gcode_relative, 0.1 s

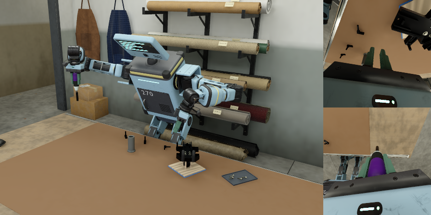R 441 -399 311, 2 1 -100, 26 -97 -1, 34. L 448 377 157, 21 -31 -93, 85 53 1, 18. Base. Camera 1861 1189 822, -80 -51 -31, -54 84 2

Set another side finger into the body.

T1 G91 G1 X0.0 Y0.0 Z0.0 A0.0 B0.0 C0.0 S0.2
T2 G91 G1 X-14.7 Y-10.3 Z-8.0 A-3.4 B-2.0 C0.4 S20.5
